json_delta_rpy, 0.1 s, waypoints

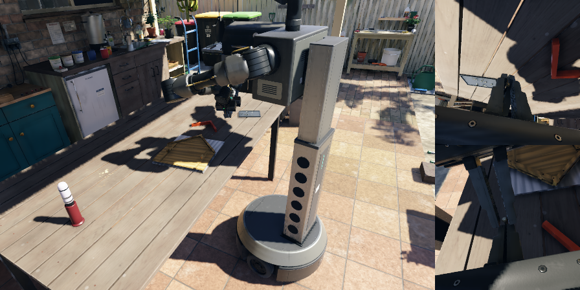R 406 -15 100, -33 69 -64, 91 42 -1, 2. L 398 4 119, 25 -55 -80, 90 43 -1, 12. Base. Camera -474 1141 767, 56 -65 -51, -78 -63 -4

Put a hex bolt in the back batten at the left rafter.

{"right": {"position": {"x": 0.1, "y": -0.2, "z": 0.1}, "rotation": {"roll": 0.0, "pitch": 0.0, "yaw": -0.2}, "grip": 0.00}, "left": {"position": {"x": -0.4, "y": -0.2, "z": 0.1}, "rotation": {"roll": 0.0, "pitch": -0.1, "yaw": -0.3}, "grip": 0.00}}
